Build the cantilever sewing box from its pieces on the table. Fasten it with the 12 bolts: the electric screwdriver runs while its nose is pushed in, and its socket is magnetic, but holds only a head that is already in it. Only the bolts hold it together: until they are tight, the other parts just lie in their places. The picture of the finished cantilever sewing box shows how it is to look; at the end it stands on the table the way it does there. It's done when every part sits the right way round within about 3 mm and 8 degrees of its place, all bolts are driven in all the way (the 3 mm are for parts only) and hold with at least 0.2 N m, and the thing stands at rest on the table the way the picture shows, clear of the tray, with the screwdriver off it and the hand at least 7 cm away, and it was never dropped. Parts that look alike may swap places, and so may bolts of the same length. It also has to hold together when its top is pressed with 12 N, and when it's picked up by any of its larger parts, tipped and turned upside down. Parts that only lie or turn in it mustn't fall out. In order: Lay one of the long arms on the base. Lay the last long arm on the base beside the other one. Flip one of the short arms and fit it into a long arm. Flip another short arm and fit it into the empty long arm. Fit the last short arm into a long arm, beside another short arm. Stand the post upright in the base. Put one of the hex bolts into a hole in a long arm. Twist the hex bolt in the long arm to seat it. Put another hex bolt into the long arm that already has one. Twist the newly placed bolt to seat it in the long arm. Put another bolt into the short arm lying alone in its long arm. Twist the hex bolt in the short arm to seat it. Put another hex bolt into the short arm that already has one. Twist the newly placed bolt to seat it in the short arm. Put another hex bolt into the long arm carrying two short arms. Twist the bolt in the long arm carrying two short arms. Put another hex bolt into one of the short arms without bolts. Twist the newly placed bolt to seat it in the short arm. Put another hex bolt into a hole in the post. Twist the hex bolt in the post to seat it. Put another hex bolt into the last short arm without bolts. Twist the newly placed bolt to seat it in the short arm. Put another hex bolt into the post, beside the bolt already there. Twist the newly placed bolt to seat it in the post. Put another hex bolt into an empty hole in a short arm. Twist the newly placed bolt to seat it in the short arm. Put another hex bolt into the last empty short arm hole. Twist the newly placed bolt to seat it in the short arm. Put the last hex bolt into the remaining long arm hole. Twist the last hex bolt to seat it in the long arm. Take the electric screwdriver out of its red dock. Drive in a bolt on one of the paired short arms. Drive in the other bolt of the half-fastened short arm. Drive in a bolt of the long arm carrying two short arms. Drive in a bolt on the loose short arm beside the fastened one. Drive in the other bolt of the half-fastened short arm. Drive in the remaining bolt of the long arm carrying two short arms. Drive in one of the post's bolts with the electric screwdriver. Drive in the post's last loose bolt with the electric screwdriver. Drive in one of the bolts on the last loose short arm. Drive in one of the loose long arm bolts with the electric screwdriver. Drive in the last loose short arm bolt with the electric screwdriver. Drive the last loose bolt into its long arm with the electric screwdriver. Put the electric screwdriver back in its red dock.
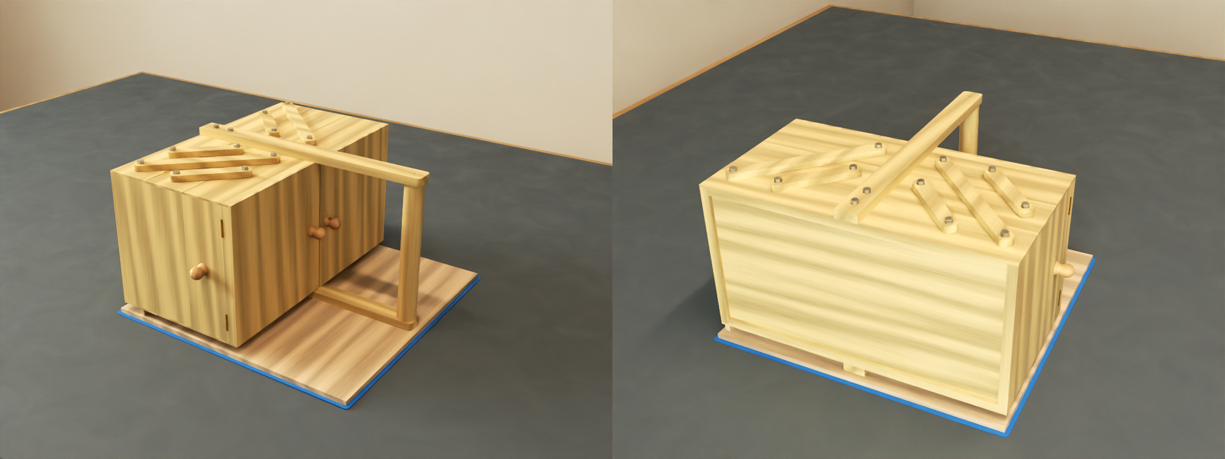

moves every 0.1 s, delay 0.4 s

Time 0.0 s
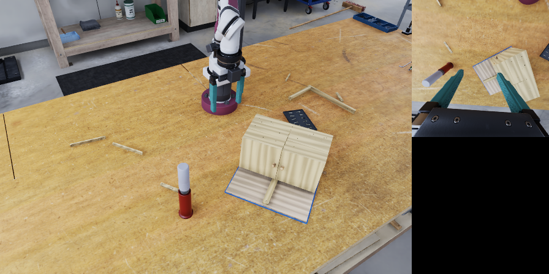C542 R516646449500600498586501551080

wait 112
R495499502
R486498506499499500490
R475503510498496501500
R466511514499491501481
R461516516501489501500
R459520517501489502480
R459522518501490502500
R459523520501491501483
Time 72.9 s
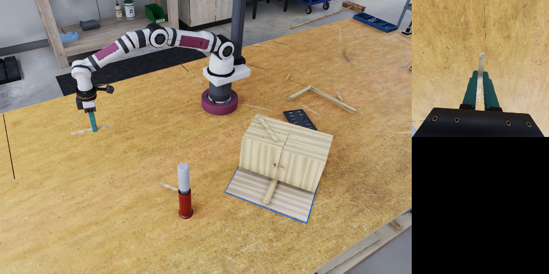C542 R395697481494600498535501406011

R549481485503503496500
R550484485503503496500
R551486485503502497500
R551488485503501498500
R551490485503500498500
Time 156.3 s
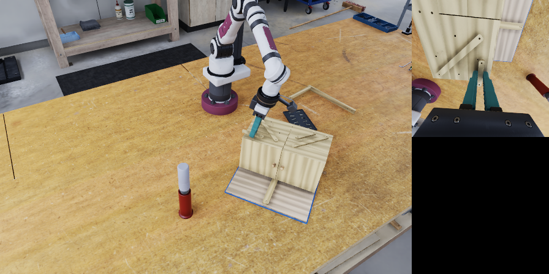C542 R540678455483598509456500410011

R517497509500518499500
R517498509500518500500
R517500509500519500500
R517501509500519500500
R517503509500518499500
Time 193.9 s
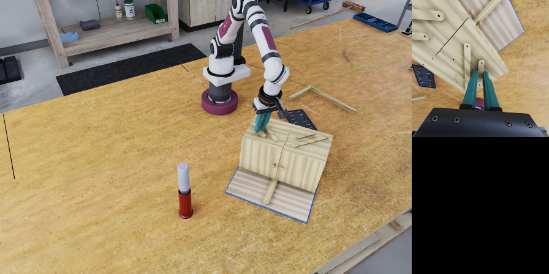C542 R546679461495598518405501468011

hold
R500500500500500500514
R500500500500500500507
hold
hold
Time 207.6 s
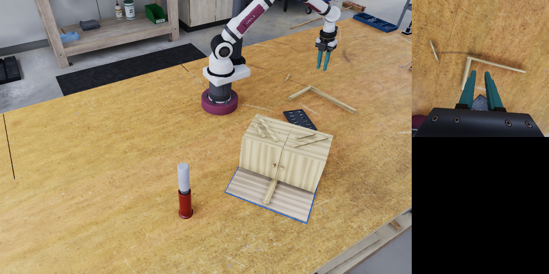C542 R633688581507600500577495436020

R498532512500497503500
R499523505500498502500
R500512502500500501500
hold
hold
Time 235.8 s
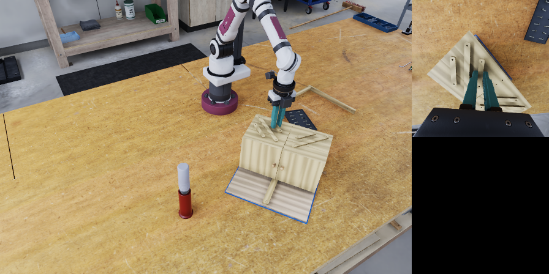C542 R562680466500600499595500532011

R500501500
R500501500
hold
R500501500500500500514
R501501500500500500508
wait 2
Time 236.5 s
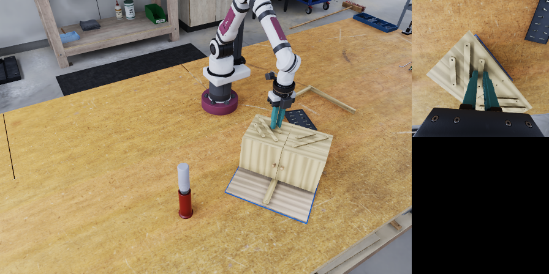C542 R562680465500600499595500532011

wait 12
R499499500
R499495502
R499492504
R497493507
R496496510
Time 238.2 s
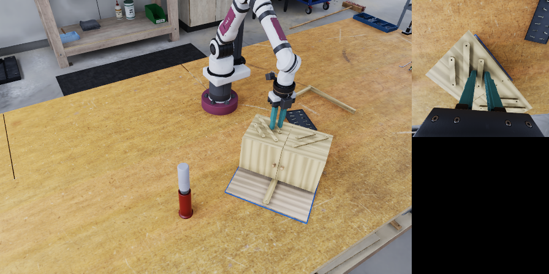C542 R563681466500600499595500532019

R497499507
R499500503500500500487
R500501500
R500502500
R500502500
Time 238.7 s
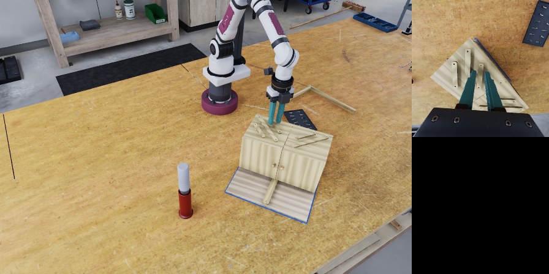C542 R561678469500600498595500532019

R500502500
R500502500
R500503500
R500503500
R500503500
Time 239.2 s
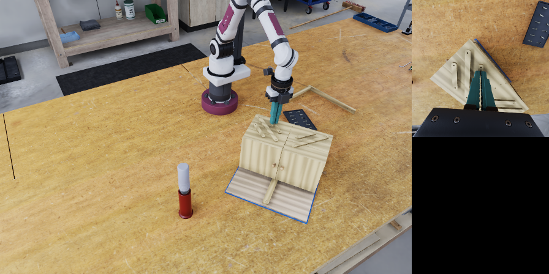C542 R561678469500600498595500532003

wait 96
R500502500
R502495501
R505486502499500500500
R517486509500501502500
R531492517501504504510
R539499524502508507500
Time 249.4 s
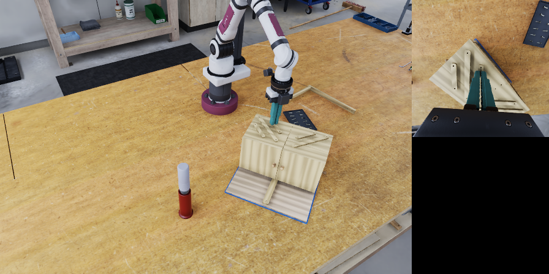C542 R561679469500600498595500532003

R542505528502512509520
R542508531501513510500
R540510534500513511505
R537511536498512511500
R535511538495511510505
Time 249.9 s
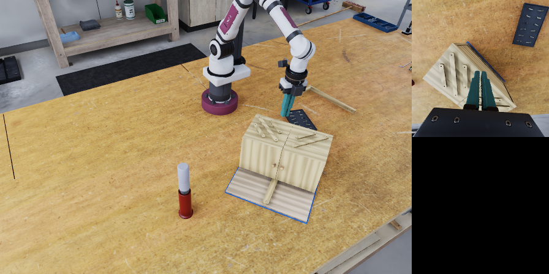C542 R571674475495600498596505527004

R533512539493511509500
R530513541492511509505
R528513543491511508500
R526512543490511507500
R523513544488510506500
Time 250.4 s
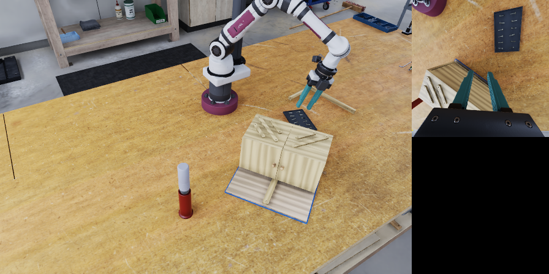C542 R594679495472596499596528502033

R521514545486510505500
R517514545486510503500
R514514545485510502500
R512514544485510500500
R510514542485510499500
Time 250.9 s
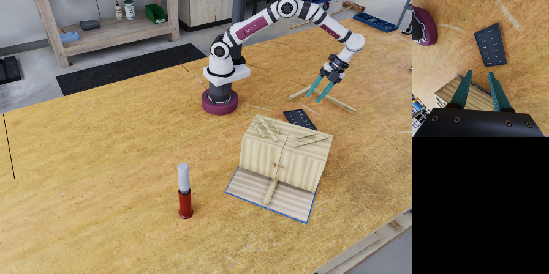C542 R609686518455589488588541476038

R508513541485510498500
R507513539485510496500
R505513538485510495500
R503513537486510495500
R501514535486510493500
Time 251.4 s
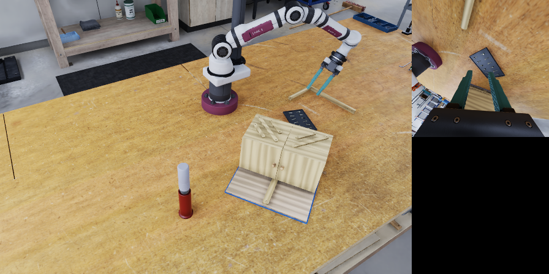C542 R616693540449582473580534451038

R500514533486510492500
R499516534488509492500
R498518534489507493500
R498518526492504495500
R499516517496502496500
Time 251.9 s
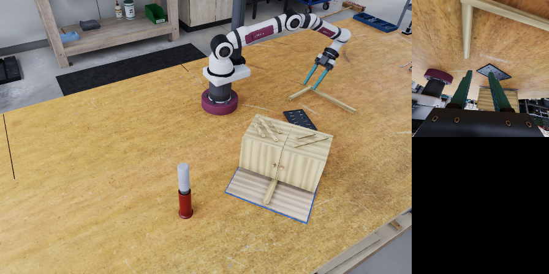C542 R618700563449575459570508429038

R499510508
R500504503
hold
hold
hold
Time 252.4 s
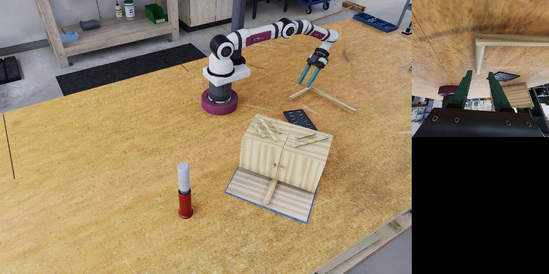C542 R617709578452573450561487422038

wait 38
R500502500500500500495
R499509498
R498514498500500500490
R499514498
R500512499
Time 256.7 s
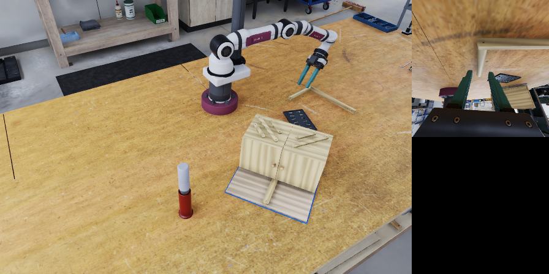C542 R617710579453573451561487422038

R501511499
R501509499
hold
hold
hold
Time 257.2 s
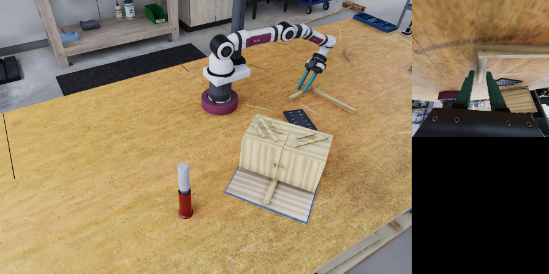C542 R616715578452573451561487422028

R501500500500500500472
hold
hold
hold
hold
hold
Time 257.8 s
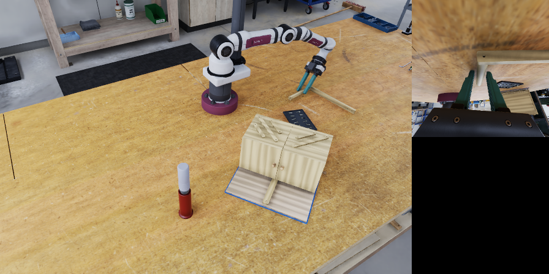C542 R617718578453573451561487422028

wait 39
R500497500
R500489500
R498483497500501501500
R493482491500504504500
R489480482501506508500
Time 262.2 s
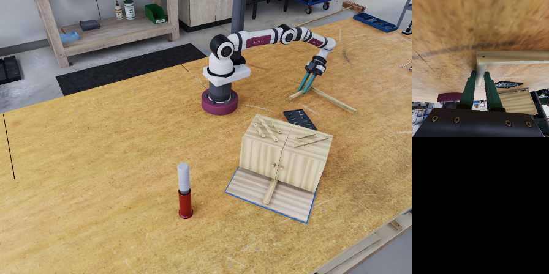C542 R617718578453573451561487422018

R489474472504508510500
R490469465507509511500
R493468462509507509500
R495469461511506507500
R495469460513505506500
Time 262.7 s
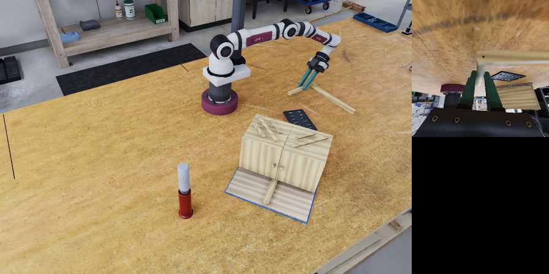C542 R614708572444570456556493418018

R495470459514504504500
R494472459514503502500
R492473459514503500500
R490474458514502499500
R488475457514501498500
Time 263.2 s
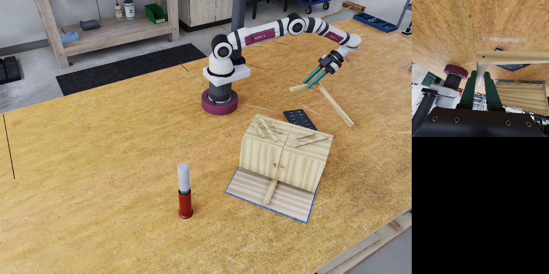C542 R611691551431569479545519413018

R487476458514501497500
R485477460514501495500
R482478460514500494500
R480478460514500493500
R477479460513500492500
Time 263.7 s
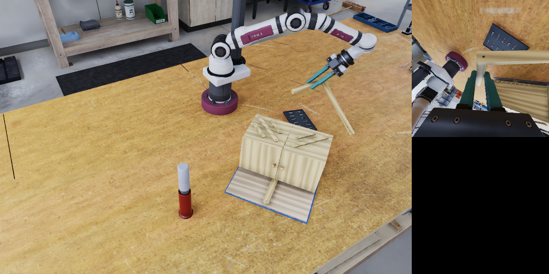C542 R606677528432573503542542420018

R475481461512499491500
R473483462511498491500
R470484464511498490500
R467485465511498488500
R465486466510498488500
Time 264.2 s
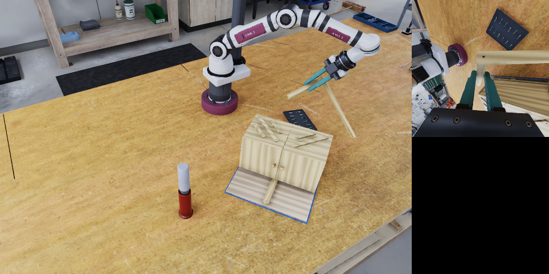C542 R595665506443579524548556433018

R463488467509498487500
R462490469508498486500
R461493471507498486500
R459496473506498485500
R457499475505498484500
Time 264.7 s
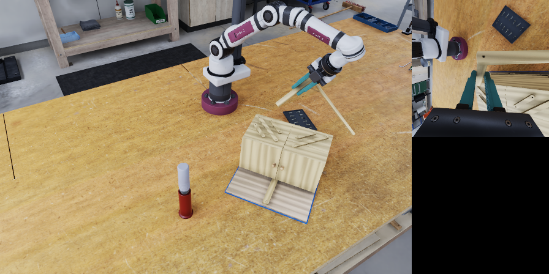C542 R578657487461583540563556446018

R457502477505499484500
R457506478504500484500
R457511479503500483500
R458517481503501483500
R460523483503502484500
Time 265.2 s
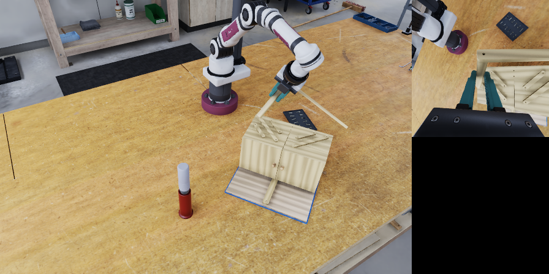C542 R558654473483585549578542454018

R464529486503503484500
R469535490504505485500
R474540493504506487500
R481542495504506488500
R488541498504506491500
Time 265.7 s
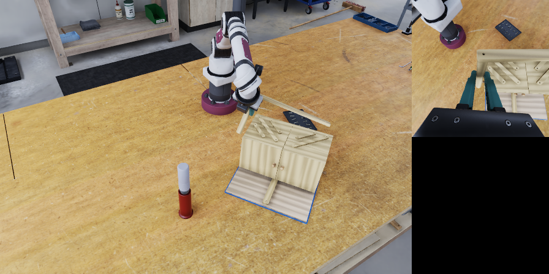C542 R535662462512582556587518455018

R493536499504505494500
R497527499
R499519500500501499500
R501514500500501500500
R501510500
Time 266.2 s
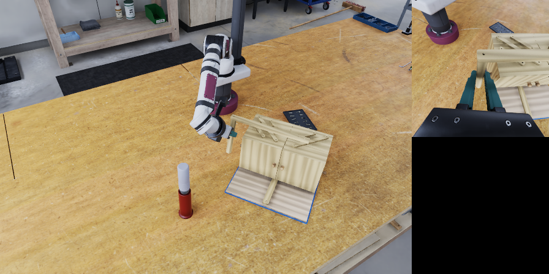C542 R522685459539569561584501445018

R500505500
hold
hold
hold
hold
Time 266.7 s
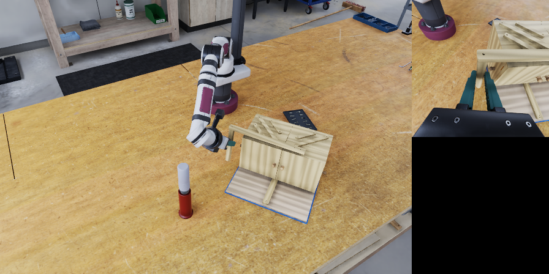C542 R522694459541568561583501444018

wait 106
R500501498
R499503497500500499500
R499503498
R500503499
R500504500499500500500
R500504500
R500502500
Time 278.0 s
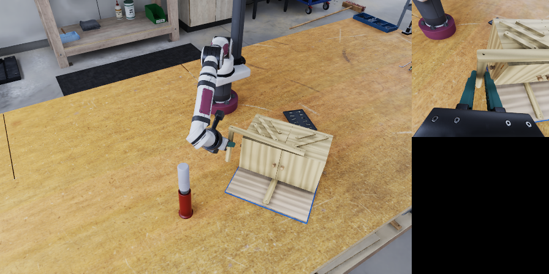C542 R522695458541568561583500444018

hold
hold
hold
hold
hold
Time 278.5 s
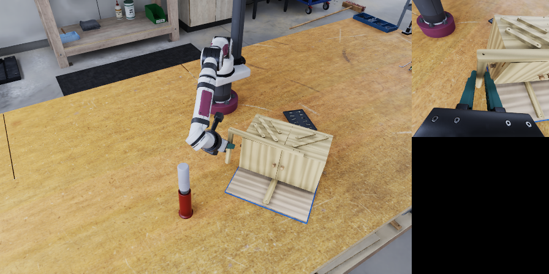C542 R522697458542568560583499444018

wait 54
R500501500
hold
hold
R500500500500500500514
hold
hold
hold
hold
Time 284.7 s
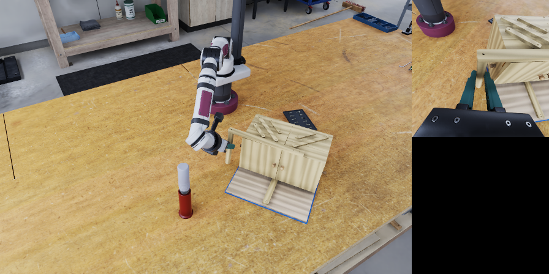C542 R522697458542568560583499444018

hold
hold
hold
hold
hold
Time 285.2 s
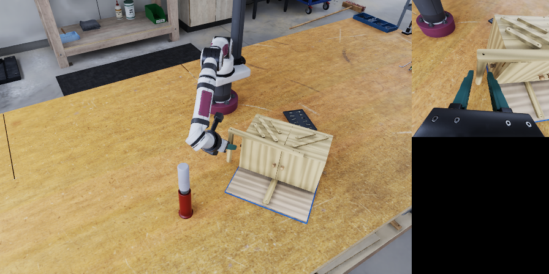C542 R522697458542568560583499444032

hold
R498496497
R495491492
R492487489
R491484488
R494475491499500502500
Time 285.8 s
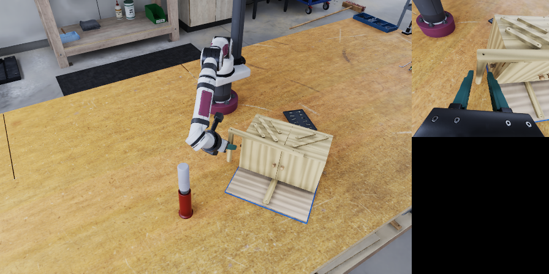C542 R522697458542568560583499444032

R498463495497501504500
R503457497495503511500
R507458499494506520500
R510465500494510524500
R511473500494514525500
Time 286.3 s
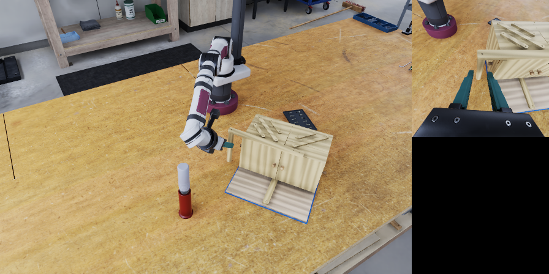C542 R518690453541568560583500444032

R512480499493518524500
R513485499491520522500
R513490499490522520500
R513494499490525517500
R513497499489527513500
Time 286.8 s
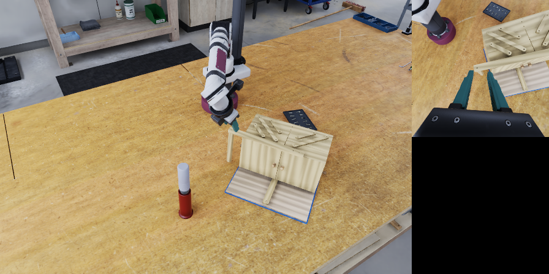C542 R522668452521586546569520431032

R512500499488528511500
R512502499488529509500
R512505500488530506500
R511509500489531503500
R511512499490530501500
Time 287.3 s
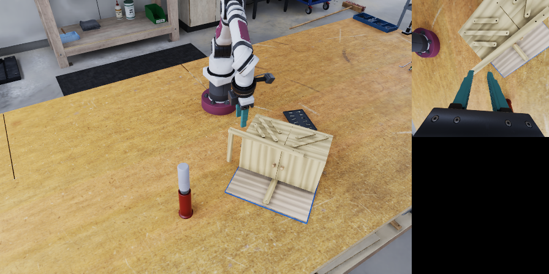C542 R528663452504597526529524407032

R508515499494522500500
R505517500499512500500
R503512500501506500500
R501505500
hold
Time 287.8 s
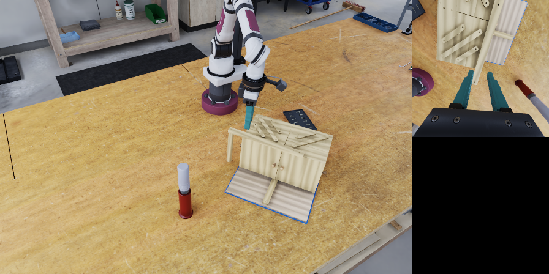C542 R535667452499600502466502406032

hold
hold
hold
hold
hold
hold
